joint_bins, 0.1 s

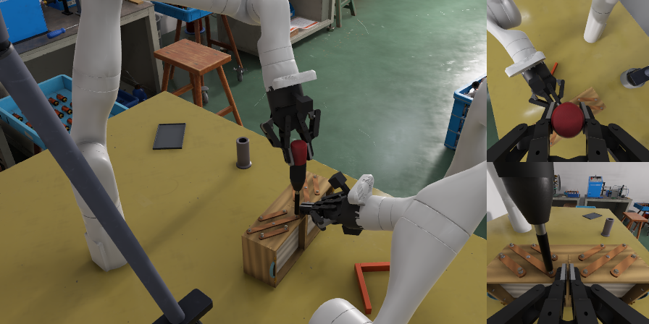R joints -10 50 -16 121 -76 58 -13, 388 -31 144, -13 92 -36, 99 14 0, 4. L joints 26 17 -4 93 -31 70 -85, 359 -13 314, -20 -46 -87, -91 41 0, 35. Camera -348 -544 945, 57 56 -60, 68 -73 -4

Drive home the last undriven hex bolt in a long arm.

128 128 128 128 128 128 128 21 128 128 128 129 128 127 129 61
